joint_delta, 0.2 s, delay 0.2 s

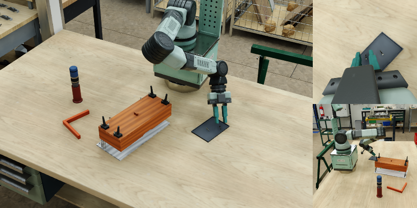R joints -7 85 53 137 30 -80 -56, 253 295 45, 50 36 -79, 59 -81 0, 26. Camera 1664 733 1239, -70 -38 -61, -47 88 0

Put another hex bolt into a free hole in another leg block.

R499525484484476499497485
